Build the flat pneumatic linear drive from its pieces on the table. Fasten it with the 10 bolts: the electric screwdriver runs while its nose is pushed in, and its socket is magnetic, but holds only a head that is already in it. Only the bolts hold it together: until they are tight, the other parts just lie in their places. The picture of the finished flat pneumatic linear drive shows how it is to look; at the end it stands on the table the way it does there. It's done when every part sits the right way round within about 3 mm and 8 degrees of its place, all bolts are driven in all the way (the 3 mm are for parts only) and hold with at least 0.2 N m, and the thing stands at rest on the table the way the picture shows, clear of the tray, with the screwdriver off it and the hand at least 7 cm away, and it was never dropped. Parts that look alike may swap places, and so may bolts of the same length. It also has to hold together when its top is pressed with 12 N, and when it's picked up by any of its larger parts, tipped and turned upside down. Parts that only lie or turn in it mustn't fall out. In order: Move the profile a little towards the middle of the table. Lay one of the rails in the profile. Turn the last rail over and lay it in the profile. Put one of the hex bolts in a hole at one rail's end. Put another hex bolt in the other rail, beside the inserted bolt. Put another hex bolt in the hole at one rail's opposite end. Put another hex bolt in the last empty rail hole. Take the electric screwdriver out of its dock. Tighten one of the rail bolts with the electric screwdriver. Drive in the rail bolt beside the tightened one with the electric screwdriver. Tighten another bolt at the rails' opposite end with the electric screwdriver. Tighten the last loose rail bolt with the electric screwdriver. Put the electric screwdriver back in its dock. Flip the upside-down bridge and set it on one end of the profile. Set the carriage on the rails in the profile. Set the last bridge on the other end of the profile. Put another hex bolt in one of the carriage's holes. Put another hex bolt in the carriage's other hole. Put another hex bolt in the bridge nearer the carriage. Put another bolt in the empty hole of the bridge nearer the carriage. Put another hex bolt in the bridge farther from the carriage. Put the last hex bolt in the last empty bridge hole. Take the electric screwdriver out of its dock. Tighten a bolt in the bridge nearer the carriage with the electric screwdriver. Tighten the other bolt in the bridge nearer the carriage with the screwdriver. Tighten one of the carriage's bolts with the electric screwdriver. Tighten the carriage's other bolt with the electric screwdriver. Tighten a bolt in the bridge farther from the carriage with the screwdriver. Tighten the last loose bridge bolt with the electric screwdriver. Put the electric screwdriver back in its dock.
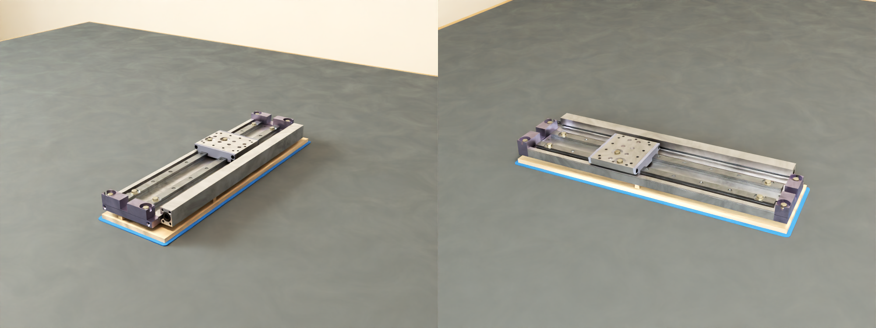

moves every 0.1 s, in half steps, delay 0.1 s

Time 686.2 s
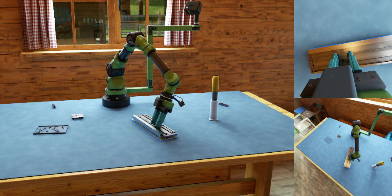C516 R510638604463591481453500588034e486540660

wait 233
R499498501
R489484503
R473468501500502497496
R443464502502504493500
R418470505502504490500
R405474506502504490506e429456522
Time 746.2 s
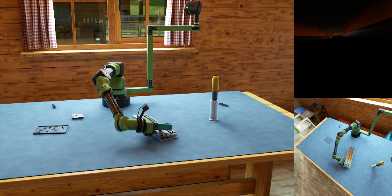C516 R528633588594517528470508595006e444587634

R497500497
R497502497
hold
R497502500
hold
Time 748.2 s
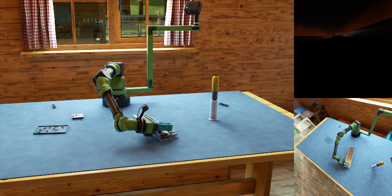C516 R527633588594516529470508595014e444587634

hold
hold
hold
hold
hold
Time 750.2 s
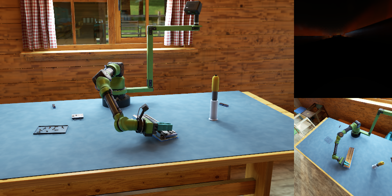C516 R527633588594516529470508595014e444587634

hold
hold
hold
hold
hold
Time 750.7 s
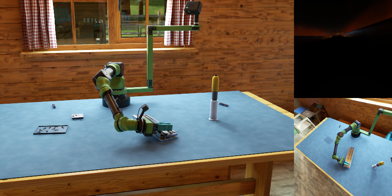C516 R527633588594516529470508595014e444587634

hold
hold
hold
hold
hold
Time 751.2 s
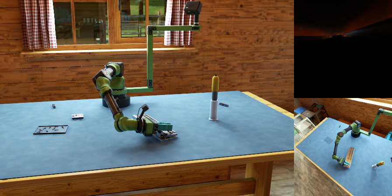C516 R527633588594516529470508595014e444587634

hold
hold
hold
hold
hold
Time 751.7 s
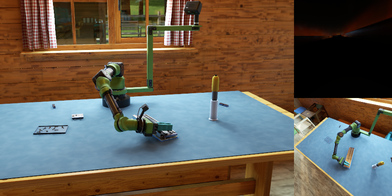C516 R527633588594516529470508595014e444587634

hold
hold
hold
hold
hold
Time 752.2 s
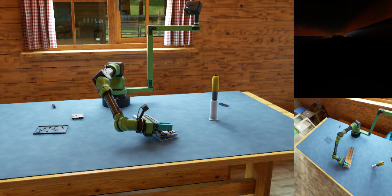C516 R527633588594516529470508595014e444587634

hold
hold
hold
hold
hold
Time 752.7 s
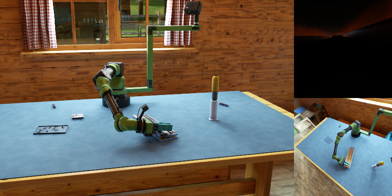C516 R527633588594516529470508595014e444587634

hold
hold
hold
hold
hold
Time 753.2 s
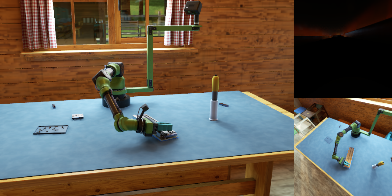C516 R527633588594516529470508595014e444587634

hold
hold
hold
hold
hold
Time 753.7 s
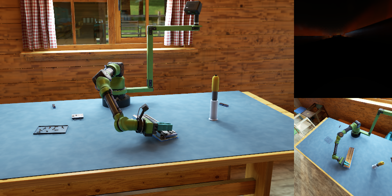C516 R527633588594516529470508595014e444587634

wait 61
R493490504500500503500
R480474508499502504516
R457470514497502511500
R432476519494502517500
R412484521493504521500
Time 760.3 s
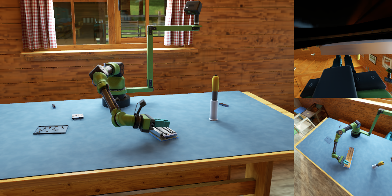C516 R522629590594521528470508595014e439579635

R403490524491504525500
R403492524493504527500
R403494524493504527500e460436545
R401494524493502527500
R399492523493502527500
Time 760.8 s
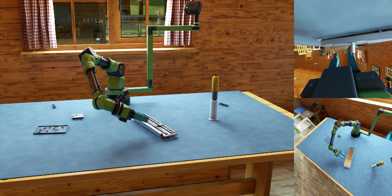C516 R497626595588544520473509596030e425559646

R399494520493504527500
R398496518493504527500
R397498514493504527500
R398500513493506527500
R398502510494506528500
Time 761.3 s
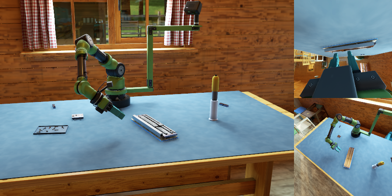C516 R469624600575566512475510596030e420544658

R395502507493504530500e493478530
R394504506493504530500
R391508506494506528500
R391512506494506528500
R394516506493506527500e506490509
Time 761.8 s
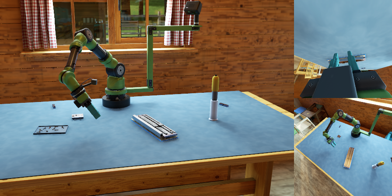C516 R439625601555584503477511597030e418538665

R395516501493506527500
R397516494494506528500
R397520494494506528500
R398524496494506528500
R398520493494506528500
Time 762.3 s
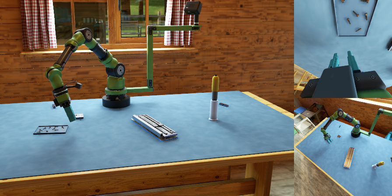C516 R410630600532595494480513597030e417538666

R400514492494506528500
R403512492494506525500
R407514493494506523500
R424518496495504518500
R448518495498502513500
